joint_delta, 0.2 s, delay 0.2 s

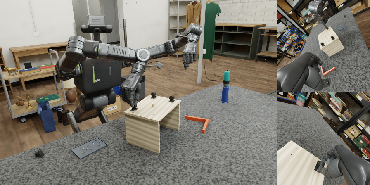R joints 131 4 -118 73 -83 101 -53, 576 -80 207, 1 -2 -100, 35 -94 2, 3, tips 15 35 124, 16 60 125, 7 45 63, -10 43 56, -22 42 51. L joints 125 70 -88 86 121 -87 -38, 479 368 285, 0 0 -100, -50 87 0, 22, tips 15 -21 124, 15 -72 126, 7 -44 74, -10 -40 66, -22 -39 59. Torso joints 179. Base. Camera 1332 -568 600, -77 53 -35, 58 81 -4

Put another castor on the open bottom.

R495503497508497494507497t502513496i502487495m500500500r500500500l500500500 Lt500500500i500500500m500500500r500500500l500500500 B500500500
